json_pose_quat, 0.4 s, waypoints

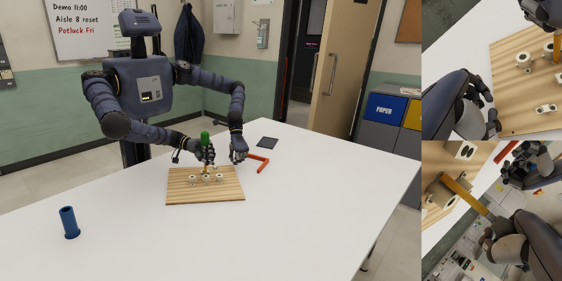R 530 8 131, 95 -30 -7, 29 94 -16, 0, tips 36 63 103, 19 34 72, 6 33 72, -9 29 69, -21 27 68. L 497 178 41, -6 -16 -99, -91 41 -1, 3, tips 18 -34 106, 18 -60 108, 6 -43 74, -10 -40 66, -22 -39 59. Camera 1186 -617 624, -66 63 -41, 69 73 0
{"right": {"position": [0.530, 0.008, 0.131], "rotation": [0.663, 0.055, 0.730, -0.157], "gripper": 0.000, "thumb": [0.036, 0.063, 0.103], "index": [0.019, 0.034, 0.072], "middle": [0.006, 0.033, 0.072], "ring": [-0.009, 0.029, 0.069], "little": [-0.021, 0.027, 0.068]}, "left": {"position": [0.497, 0.178, 0.041], "rotation": [0.070, 0.541, -0.836, 0.049], "gripper": 0.003, "thumb": [0.018, -0.034, 0.106], "index": [0.018, -0.060, 0.108], "middle": [0.006, -0.043, 0.074], "ring": [-0.010, -0.040, 0.066], "little": [-0.022, -0.039, 0.059]}}

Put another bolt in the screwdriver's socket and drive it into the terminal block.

{"right": {"position": [0.530, 0.008, 0.138], "rotation": [0.661, 0.054, 0.732, -0.156], "thumb": [0.035, 0.065, 0.102], "index": [0.021, 0.044, 0.057], "middle": [0.005, 0.042, 0.055], "ring": [-0.010, 0.040, 0.049], "little": [-0.022, 0.039, 0.047]}, "left": {"position": [0.497, 0.177, 0.041], "middle": [0.006, -0.044, 0.074], "little": [-0.021, -0.039, 0.059]}}
